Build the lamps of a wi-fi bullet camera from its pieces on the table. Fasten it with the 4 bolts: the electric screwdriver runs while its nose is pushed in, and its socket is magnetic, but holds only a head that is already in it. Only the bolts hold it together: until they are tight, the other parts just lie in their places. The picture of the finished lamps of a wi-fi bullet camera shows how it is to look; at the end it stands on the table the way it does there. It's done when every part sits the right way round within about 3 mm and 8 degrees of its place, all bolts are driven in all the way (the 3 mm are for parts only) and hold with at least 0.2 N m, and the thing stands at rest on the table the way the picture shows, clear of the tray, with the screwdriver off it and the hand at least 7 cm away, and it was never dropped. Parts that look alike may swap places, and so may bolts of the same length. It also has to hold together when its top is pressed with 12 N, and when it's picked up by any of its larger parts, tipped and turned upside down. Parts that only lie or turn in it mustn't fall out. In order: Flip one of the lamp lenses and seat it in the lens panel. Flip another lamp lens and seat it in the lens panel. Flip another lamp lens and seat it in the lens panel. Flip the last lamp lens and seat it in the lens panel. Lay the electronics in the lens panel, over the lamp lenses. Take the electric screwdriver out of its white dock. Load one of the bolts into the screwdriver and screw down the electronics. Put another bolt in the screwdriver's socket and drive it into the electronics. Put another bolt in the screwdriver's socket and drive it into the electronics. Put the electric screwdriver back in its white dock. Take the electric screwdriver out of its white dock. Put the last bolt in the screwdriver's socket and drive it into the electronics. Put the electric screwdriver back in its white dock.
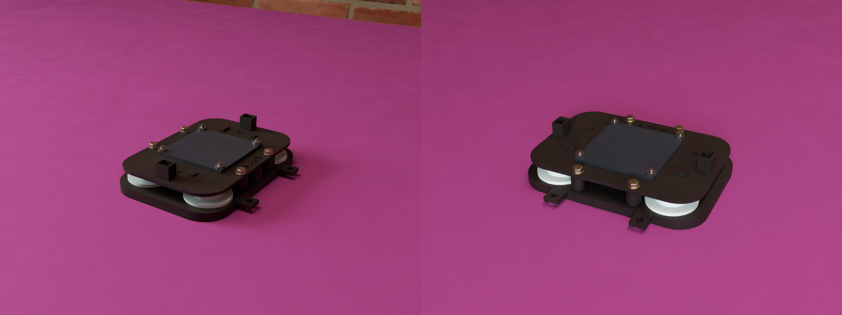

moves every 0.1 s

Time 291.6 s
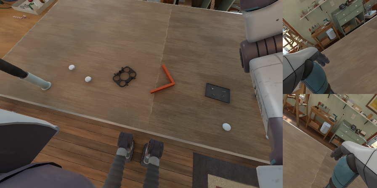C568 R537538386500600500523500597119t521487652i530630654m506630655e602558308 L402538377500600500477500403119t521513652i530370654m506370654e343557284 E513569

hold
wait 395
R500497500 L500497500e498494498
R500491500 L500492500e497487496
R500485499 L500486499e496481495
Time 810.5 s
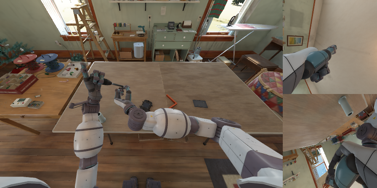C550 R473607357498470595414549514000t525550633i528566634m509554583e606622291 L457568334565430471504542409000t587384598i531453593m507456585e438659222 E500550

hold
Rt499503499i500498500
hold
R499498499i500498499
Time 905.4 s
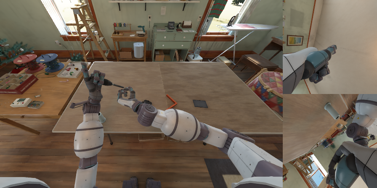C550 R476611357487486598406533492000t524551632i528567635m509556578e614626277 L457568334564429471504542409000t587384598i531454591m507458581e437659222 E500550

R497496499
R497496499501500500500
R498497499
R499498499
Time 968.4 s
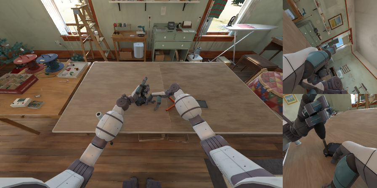C550 R523677364456567440426511566046t520512653i521603653m509554593e598638273 L524632372598484491491501400000t587384598i531457589m507462575e424654247 E500550

hold
Ri497505500
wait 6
Ri498505500
hold
hold
hold
Ri498505501
hold
hold
hold
Ri497506499
hold
hold
hold
hold
Rt499501499
hold
hold
hold
hold
Rt501499500
hold
Ri498506499
hold
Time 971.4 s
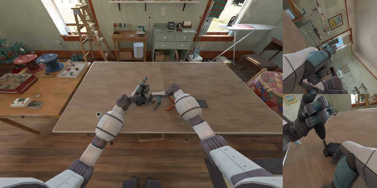C550 R523677364456567440426511567046t520513652i521603653m509554593e598638273 L524632372598484491491501400000t587384598i531457589m507462575e424654247 E500550

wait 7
Ri497505500
hold
hold
hold
hold
hold
Ri498505500
hold
hold
hold
Ri497505501
hold
hold
hold
Ri498506499
hold
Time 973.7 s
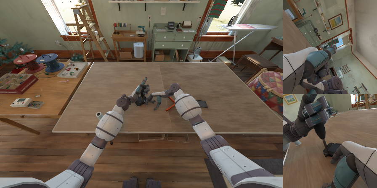C550 R523677364456567440426511567046t520512652i521603654m509554593e598638273 L524632372598484491491501400000t587384598i531457589m507462575e424654247 E500550

hold
hold
hold
hold
hold
hold
Ri497506499
hold
hold
hold
hold
hold
hold
hold
Ri498505500
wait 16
Ri497505501
hold
hold
hold
hold
Ri497506499
hold
Ri498506499
hold
Ri498506499
hold
hold
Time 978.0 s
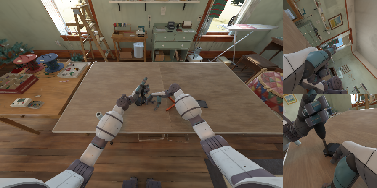C550 R523677364456567440426511566046t521512652i521603653m509554593e598638273 L524632372598484491491501400000t587384598i531457589m507462575e424654247 E500550

hold
hold
hold
hold
hold
Ri497505500
hold
hold
hold
hold
hold
hold
Ri498505500
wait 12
L500500500
R500502500
R500498499 L499499500500500499500
R499492499 L499498499501500498500
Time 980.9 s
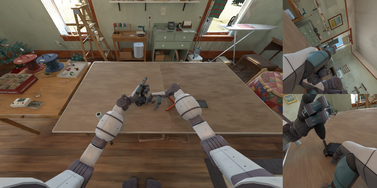C550 R523677363456567440426512566047t521512652i520605653m509554593e599638272 L524632372598484491491501400000t587384598i531457589m507462576e424654247 E500550

R499486499 L498498497501500498500
R500482500i501497500 L497499496501500498500
R500484500i501496500 L496499497501500498500
R499487499i501496500 L497499497502500498500
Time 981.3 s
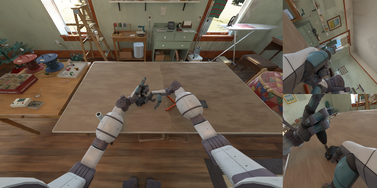C550 R523670363457567440426513566047t521512652i521605653m509554593e600637273 L522631370598480490491503400000t587384598i531457589m507462576e427655244 E500550

R499491499t501500500 L498499497502500498500e504501496
R500495500 L497499498501500498500e498500498
L496500498501500498500e495499499
Rt499500500 L496500497501500498500e495499499
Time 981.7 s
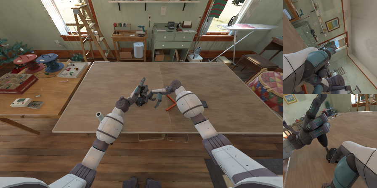C550 R523667363457567439426513566046t522512652i521604653m509554593e600637273 L521631369597477490491506401000t587384598i531457589m507462576e427655243 E500550

L496499497501500499500
L497499498501500499500
L498499499501500499500
L499499499
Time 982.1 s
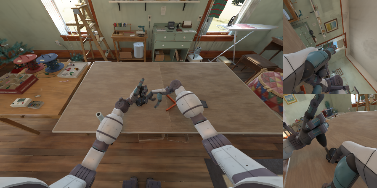C550 R523668363457567439426513566046t520512652i521604653m509554593e600637273 L520630369596475490492508401000t587384598i531457589m507462576e428656242 E500550

R500500500
hold
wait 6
L500499499501500501500
hold
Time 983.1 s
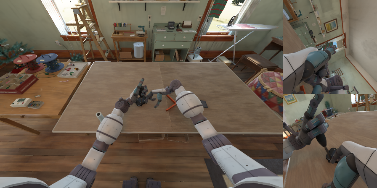C550 R523667363457567439426513566046t520512652i521604653m509554593e600637273 L520630368596474490491508401000t587384598i531457589m507462576e428656241 E500550

L500500500
hold
hold
hold
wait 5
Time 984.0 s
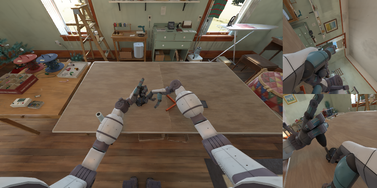C550 R523668363457567439426513566046t520512652i521604653m509554593e600637273 L520630368596474490491508401000t587384598i531456589m507462576e428656241 E500550

hold
hold
hold
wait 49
R498500502
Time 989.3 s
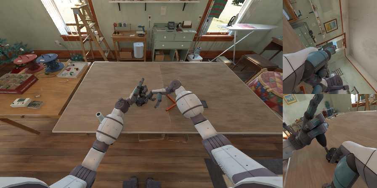C550 R523668363457567439426513566046t520512652i521604653m509554593e600637273 L520630368596475490491508401000t587384598i531456589m507462576e428656242 E500550

R496500504
R493500507
R490500510
R487500513
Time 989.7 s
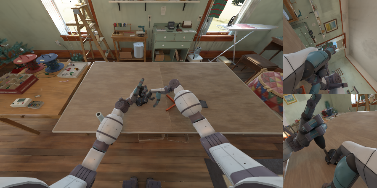C550 R520668366457567439426513566046t520512652i521604653m509554593e598636276 L520630368596475490491508401000t587384598i531456589m507462576e428656242 E500550

R486501513
R487503512
R488503510
R490504507
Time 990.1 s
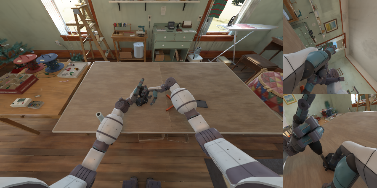C550 R515669371457567439426513566046t520512652i521604653m509554593e592635282 L520630368596475490491508401000t587384598i531456589m507462576e428656241 E500550

R493504505
R496502504
R499501503
hold
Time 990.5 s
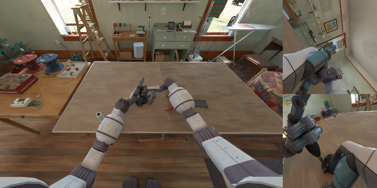C550 R512670373457567439426513566046t520512652i521604653m509554593e590635283 L520630368596475490491508401000t587384598i531456589m507462576e428656241 E500550

hold
hold
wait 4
R500502500
R500503500
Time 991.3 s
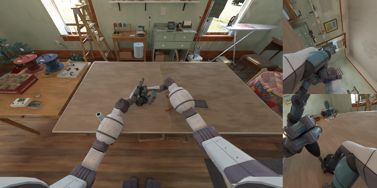C550 R513670373457567439426513566046t520512652i521604653m509554593e590635283 L520630368596475490491508401000t587384598i531456589m507462576e428656242 E500550

R500504500
R500504500
R500504500
R500503500
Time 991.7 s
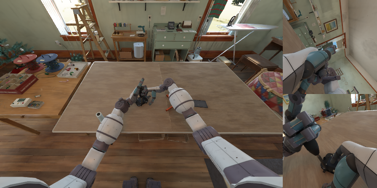C550 R512672373457567439426513566046t520512652i521603653m509554593e590635283 L520630368596475490491508401000t587384598i531456589m507462576e428656242 E500550

R500504500
R500505499
R500504499
hold
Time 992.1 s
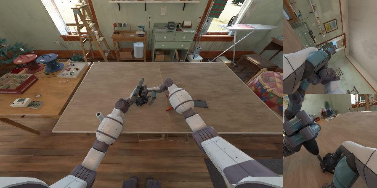C550 R513672374456567440426512567046t520512652i522603653m509554593e590635283 L520630369596475489491509401000t587384598i531456589m507462576e428656242 E500550

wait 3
Ri498501500
hold
hold
R500504499i498502500
Rt501500500
Re495503499
hold
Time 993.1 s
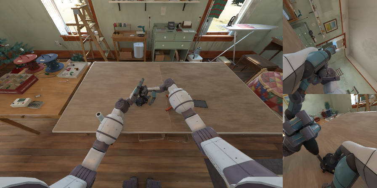C550 R512672374456567440426511567046t521512652i522603653m509554593e589636283 L520630368596475489491509401000t587384598i531457589m507462576e428656242 E500550

hold
Ri497502500
hold
hold
hold
hold
Ri497503500
hold
hold
hold
hold
hold
hold
hold
Ri497504500
hold
hold
hold
hold
hold
Ri498504500
hold
hold
hold
hold
hold
hold
Ri497505499
hold
hold
hold
hold
hold
hold
hold
Ri497504500
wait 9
Ri498505500
hold
Ri497505501
hold
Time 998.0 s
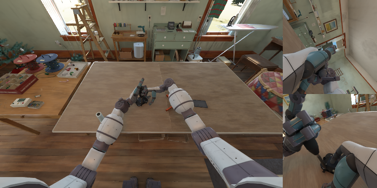C550 R513672374456567440426511566046t521512652i521603653m509554593e588636283 L520630368596474489491509401000t587384598i531457589m507462576e428656242 E500550

hold
hold
Ri497505499
hold
hold
Rt499500500
hold
Ri497505499
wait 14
Ri497505500
hold
hold
hold
hold
hold
L500499500
L500497500
L500496501
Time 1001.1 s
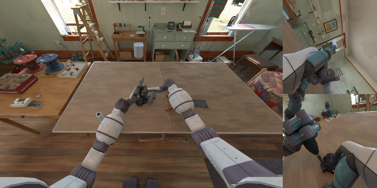C550 R513672374456567440426511566046t520512652i521603653m509554593e588636283 L519629368596474489491509401000t587384598i531457589m507462576e428656242 E500550

L500494501
Ri498505500 L500493500
L500488500e490498503
L500482499
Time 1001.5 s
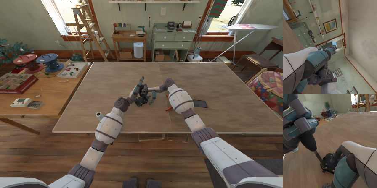C550 R513672374456567440426511566046t520512652i522603653m509554593e588636283 L520625368596475489491509401000t587384598i531457589m507462576e426655242 E500550

R499504500 L498477499e484495506
R499503500 L494474499
R499499500i497505500 L486475496e475493501
R500494500 L476480489500499501500
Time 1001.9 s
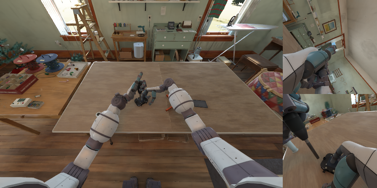C550 R512672373456567440426512566048t520512652i520606653m509554593e588636283 L515615366596475490492508401000t587384598i531457589m507462576e418653244 E500550

R502489503 L466485484e469494482
R505483507i500498500 L460489481500499500500e470494477
R510482512i501496500 L456491480501498500500
R516485516i501496500 L455493478e473493470
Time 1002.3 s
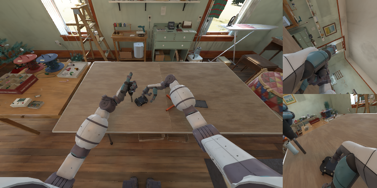C550 R516665377457567440426513566047t520512652i520605653m509554593e590634286 L498610358597475493495509401000t587384598i531456589m507462576e406651234 E500550

R523487519501499499500t501502497i501494494 L456493478500499500500
R530488522503499498500t502506491i502492489 L456491480500499500500
R536491522505498498500t503509484i503492485 L455488480e476489472
R540493521506497497500t503509485i503492488 L455487480501499501500
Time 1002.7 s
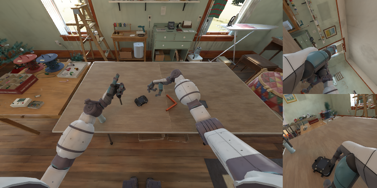C550 R527661385459570442425511566035t523520642i523595642m509554593e594627292 L481607351597475495497508400000t587384598i531456589m507462576e395646221 E500550

R542493521506497496500t501509491i502491493 L454486479e477487471
R544493521506497496500t500509497i501491498 L454486477500499500500e479487470
R543492521506497496500t500509499i501490500 L454485477e481486470
R543491522507497496500i501490500 L455484478501499500500e483486472
